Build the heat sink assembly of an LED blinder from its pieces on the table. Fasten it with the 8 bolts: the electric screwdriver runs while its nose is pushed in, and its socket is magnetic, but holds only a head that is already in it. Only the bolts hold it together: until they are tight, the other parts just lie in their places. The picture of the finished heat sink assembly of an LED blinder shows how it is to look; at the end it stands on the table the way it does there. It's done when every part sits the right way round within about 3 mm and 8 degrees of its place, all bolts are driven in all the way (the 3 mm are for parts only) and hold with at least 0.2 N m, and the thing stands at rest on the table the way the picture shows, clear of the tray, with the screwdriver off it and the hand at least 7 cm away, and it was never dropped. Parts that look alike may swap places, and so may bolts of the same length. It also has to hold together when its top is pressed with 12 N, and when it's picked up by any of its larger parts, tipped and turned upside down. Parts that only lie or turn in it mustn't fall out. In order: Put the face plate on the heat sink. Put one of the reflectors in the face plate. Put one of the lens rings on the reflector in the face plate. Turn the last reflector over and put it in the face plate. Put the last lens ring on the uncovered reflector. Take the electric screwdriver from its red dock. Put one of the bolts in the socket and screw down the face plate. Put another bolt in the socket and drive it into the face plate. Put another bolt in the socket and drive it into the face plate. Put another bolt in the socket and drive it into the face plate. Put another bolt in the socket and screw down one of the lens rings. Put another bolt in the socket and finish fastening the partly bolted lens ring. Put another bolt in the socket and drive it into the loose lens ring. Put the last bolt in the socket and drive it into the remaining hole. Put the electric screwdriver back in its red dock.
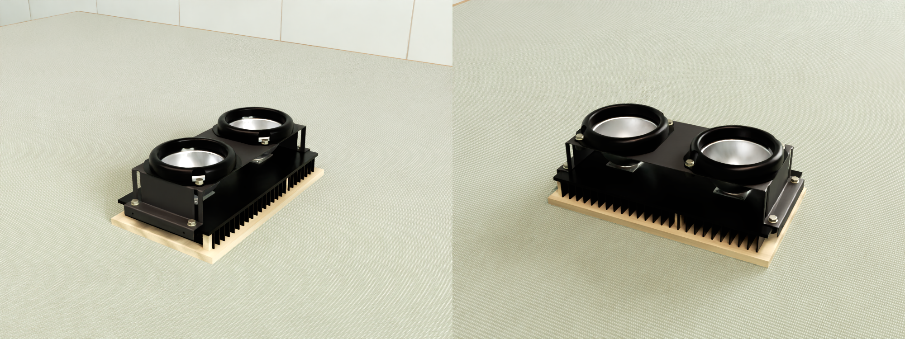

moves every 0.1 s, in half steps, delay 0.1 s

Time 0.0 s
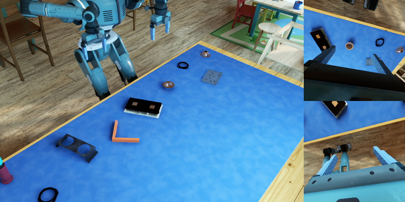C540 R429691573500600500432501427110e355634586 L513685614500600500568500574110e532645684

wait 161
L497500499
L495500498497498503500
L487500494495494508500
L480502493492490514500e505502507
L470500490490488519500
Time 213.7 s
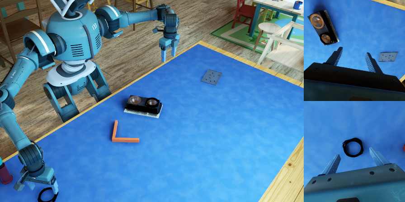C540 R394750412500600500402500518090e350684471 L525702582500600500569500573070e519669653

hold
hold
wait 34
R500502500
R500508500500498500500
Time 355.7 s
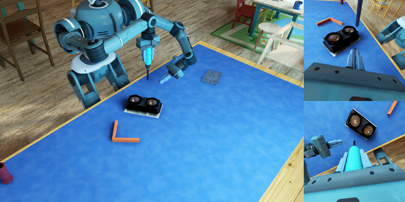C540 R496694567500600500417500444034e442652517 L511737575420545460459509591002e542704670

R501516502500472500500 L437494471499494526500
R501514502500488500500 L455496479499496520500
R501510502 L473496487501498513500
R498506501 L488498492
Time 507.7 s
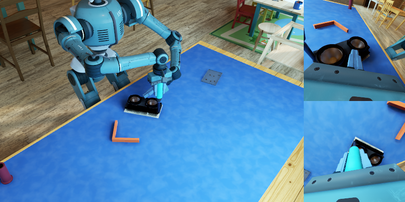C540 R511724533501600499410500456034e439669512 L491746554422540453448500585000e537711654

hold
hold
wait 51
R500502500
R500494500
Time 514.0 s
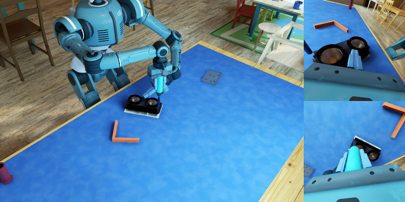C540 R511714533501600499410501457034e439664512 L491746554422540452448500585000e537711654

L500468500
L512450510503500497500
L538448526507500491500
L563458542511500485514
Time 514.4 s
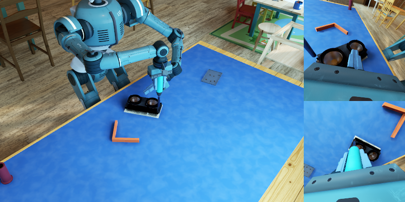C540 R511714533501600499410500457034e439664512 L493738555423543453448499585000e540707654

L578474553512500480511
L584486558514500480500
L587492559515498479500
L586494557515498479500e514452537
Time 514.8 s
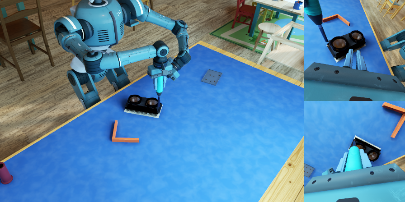C540 R511714533501600499410500457034e439664512 L509733566430557457447499585011e545697663

L587498554515498479500
L587500554517498478500
L588504556518496480500
L589506558518496480500
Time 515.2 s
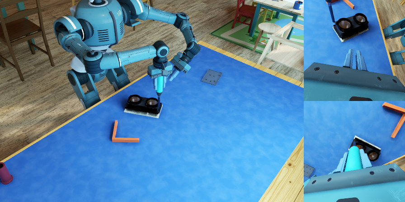C540 R511714533501600499410500457034e439664512 L528733578441572464445497584011e548688670

L591510557518496480500
L591512557517494478500
L588514556518494480500
L586514557518492480500
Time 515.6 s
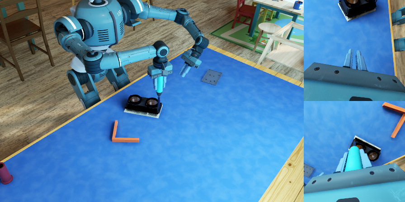C540 R511714533501600499410500457034e439664512 L547735590454584471441495581011e548683675

L585512555518492480500e502478512
L584512558518490480500
L584512558518488480500
L584516558518486480500
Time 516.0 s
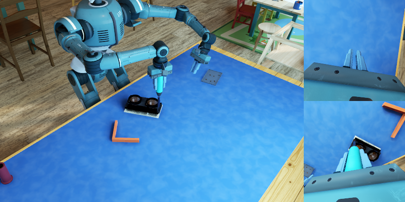C540 R511714533501600499410500457034e439664512 L563737600466592479436493577011e548679678

R500498500 L585518555518486480500
L583522554516484481500
L580524553516480481500
L581528555516476481500
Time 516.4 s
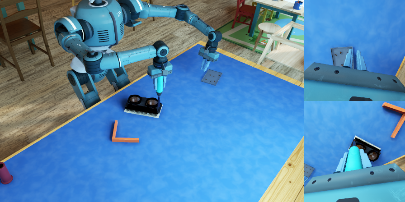C540 R511714533501600499410500457034e439664512 L583741613482598489426494567011e548678679

L578530552516472481500e502498493
L572534547512466482500
L560534539511462485500
L543536528509462490500
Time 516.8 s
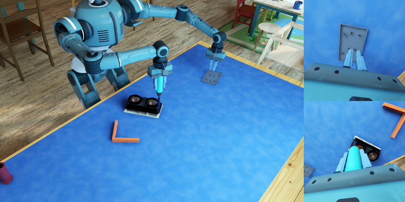C540 R511714533501600499410500457034e439664512 L598748624496600497413498548011e549678678

L525536514504464494500
L513530506502472495500
L505520502501486497500
L500512500
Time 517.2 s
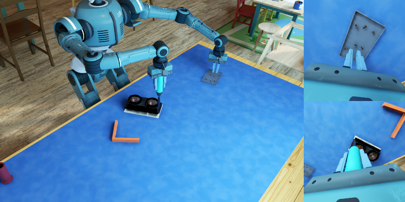C540 R511714533501600499410500457034e439664512 L603754627500600500404500529011e549681675

hold
hold
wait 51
L500502500
L500504500
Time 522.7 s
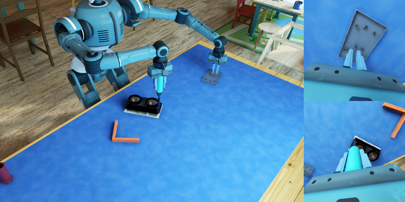C540 R511714533501600499410500457034e439664512 L603756627500600500404500527011e549682674

L497506499
L497506499
L499508498
L500508500
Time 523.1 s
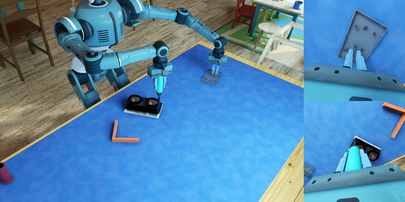C540 R511714533501600499410500457034e439664512 L603757626500600500404500527011e549682674

L500508500
L500508500
L499510498
L499510498
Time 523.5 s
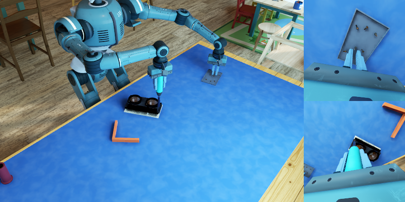C540 R511714533501600499410500457034e439664512 L603759626500600500404500527011e549683674

L500508500
L500508500
L500506500
hold
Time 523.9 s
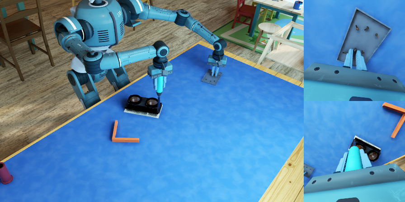C540 R511714533501600499410500457034e439664512 L603761626500600500404500527011e549684673

L500500500
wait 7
L500500500500500500497
hold
L500500500500500500497
hold
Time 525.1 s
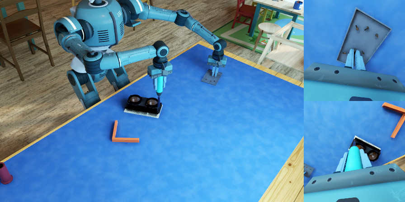C540 R511714533501600499410500457034e439664512 L603761626500600500404500527006e549684673

hold
hold
L500500500500500500497
hold
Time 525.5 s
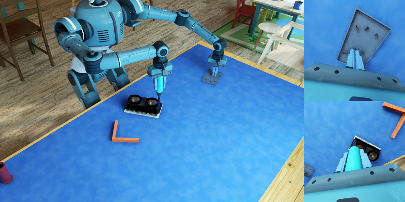C540 R511714533501600499410500457034e439664512 L603761626500600500404500527002e549684673

hold
L500500500500500500505
hold
hold
hold
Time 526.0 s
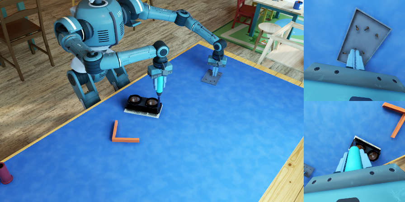C540 R511714533501600499410500457034e439664512 L603761626500600500404500527002e549684673

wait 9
L500494500
L500484500
L498466501
L492452497499502503500
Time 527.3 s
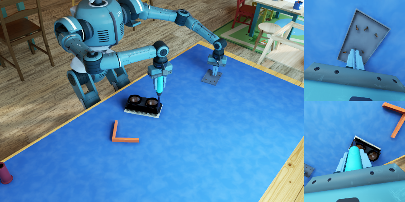C540 R511714533501600499410500457034e439664512 L603759626500600500404500527002e549683673

L468448482493506509500
L441450469489512517500
L424458459487516522500
L419468452486518525500
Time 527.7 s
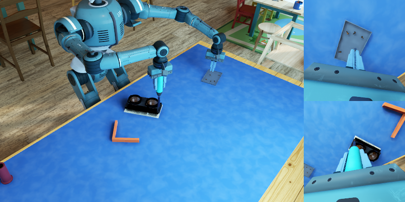C540 R511714533501600499410500457034e439664512 L595748622493600495406495533002e548680677

L415478451485518527500
L413482452482518526500e499500503
L413482452480518525500
L415486451480518525500
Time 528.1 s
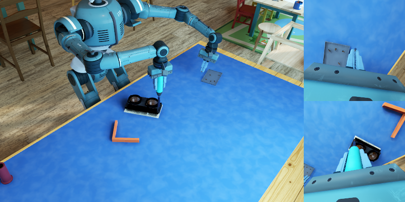C540 R511714533501600499410500457034e439664512 L577743611474595486413483546002e548680679

L413490452480518525500
L413492452479518523500
R500492500 L413492452477516524500
R498482501 L415490451477516524500
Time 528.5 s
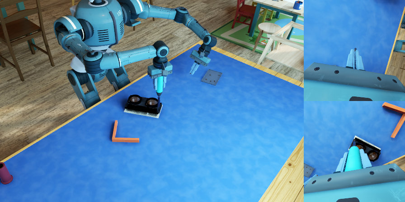C540 R511714533501600499410500457034e439664512 L559741601456587477424477560002e547682679

R498466501 L415490451476516522500e500516494
R496452506500498500500 L414490454474514523500
R489438526500492500500 L414490454474514523500
R478428549500484500500 L414488454474512521500
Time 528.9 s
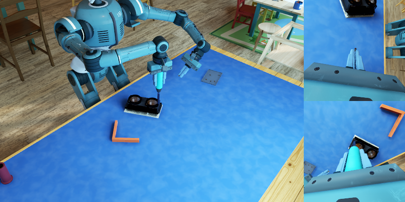C540 R510706534501600499410501456034e439662512 L541739591439573469435477572002e547686678

R470434567500478500500 L414492454473512519500
R466444579500474500500 L416494453471512520500
R464458585500472500500e504462511 L417494453472512522500
R463468583501472502500e504456511 L418494454474510521500e489534476
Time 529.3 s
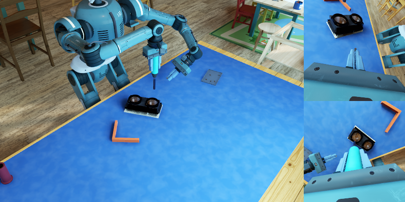C540 R504694549502600499419501442034e439655513 L522737582427557462445483582002e546693675

R463484583501474502500 L416494455471508520500
R467502577500476500500 L418494454470506518500
R480526553500484500500 L426498458474506516500
R490538525503492501500 L436496462478506515500
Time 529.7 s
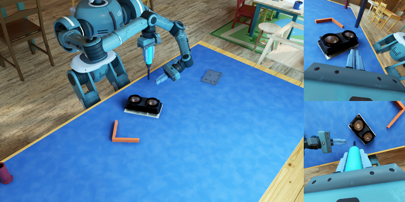C540 R497692565502600499431500428034e441649516 L505736572418537457452493587002e542701670

R498534505 L455498472483504511500
R500520500 L473498485490500506500
L489500494
L497500499498500501500
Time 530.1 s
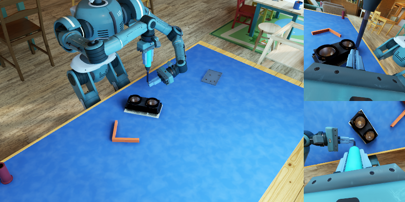C540 R497698566501600500432501427034e442653516 L497735567414527456454499589002e539708665

hold
hold
R500498500
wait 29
R500500500
hold
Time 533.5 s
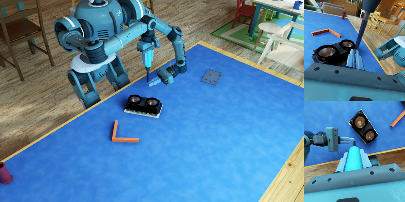C540 R497698567501600500432501427034e442653516 L497735567414527456454500589002e539708665

R502502499
hold
R503502501
R503502501
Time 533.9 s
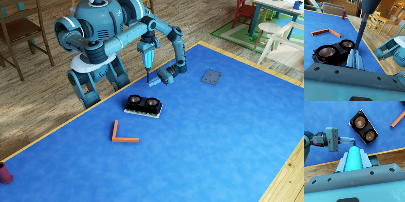C540 R497699566501600500432501427034e442653516 L497735567414527456454500589002e539708665

R500504500
R500504500
R500498500
hold
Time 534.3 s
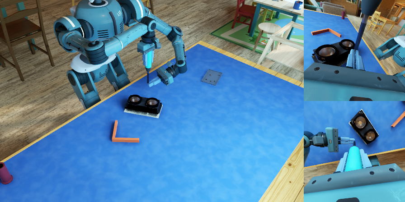C540 R497700567501600500432501427034e442654516 L497736567414527456454500589002e539708665

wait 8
R500498500
R500496500
hold
hold
R499498498
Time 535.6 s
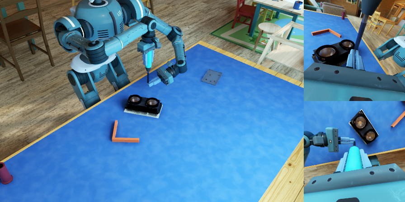C540 R497699567501600500432501427034e443654516 L497735567414527456454500589002e539708665

R499500498
R500502500500486500500
R500504500500462500500
R500502500500444500500
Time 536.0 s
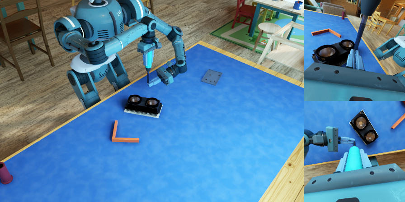C540 R497700566501600500438501422034e442654516 L497735567414527456454500589002e539708665

R500500500500436500500
R500500500500434500500
R500500500498436501500
hold
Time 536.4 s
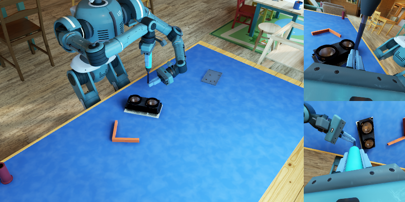C540 R497700566501600501479501402034e443656516 L497735567414527456454500589002e539708665

R500500500500514500500
R499500498500550500500
R500500500500564500500
R500500500500566500500
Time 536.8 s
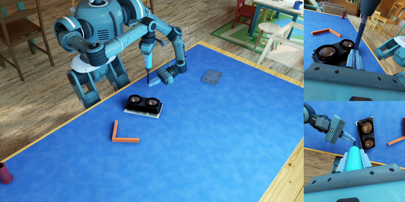C540 R497700566501600501472501404034e443656516 L497735567414527456454500589002e539708665

R500500500500566500500
R500498500500564500500
R500498500500568500500
R500498500500570500500
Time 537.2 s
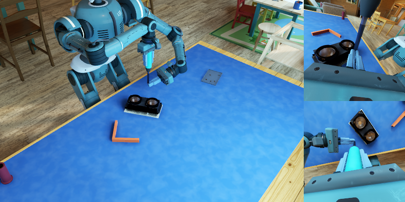C540 R497700566501600500427501432034e443655516 L497735567414527456454500589002e539708665

R499500498500572500500
R499498498500548500500
R499498498498506501500e498492501
R500498500498482501500
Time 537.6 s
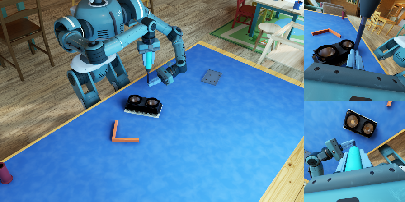C540 R497700566501600500406501465034e442654516 L497735567414527456454500589002e539708665

hold
hold
R500498500499498498500
hold
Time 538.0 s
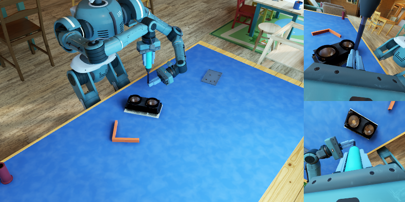C540 R497700566501600500409501458034e442653516 L497735567414527456454500589002e539709665

hold
R500498500498500501500
hold
hold
R499498498
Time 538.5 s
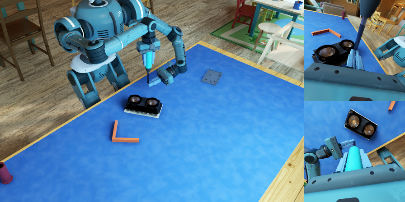C540 R497700566501600500410501457034e442653516 L497735567414527456454500589002e539709665

hold
hold
hold
hold
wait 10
